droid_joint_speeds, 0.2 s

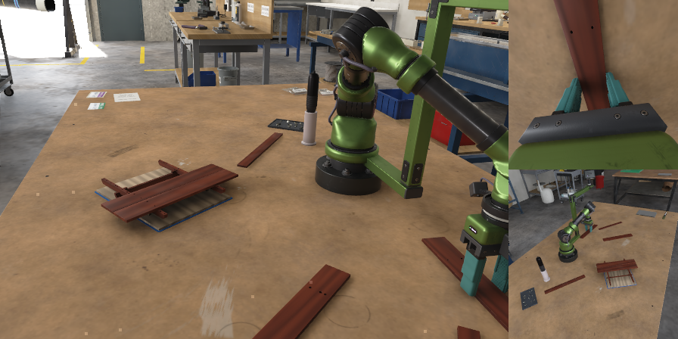R joints -56 54 56 98 -71 68 27, -38 447 14, 0 0 -100, -100 6 0, 47. Camera 472 911 459, -22 -89 -40, -97 23 2

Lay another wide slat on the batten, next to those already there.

[0.10, -0.08, 0.15, -0.01, 0.00, 0.18, -0.06, 0.60]
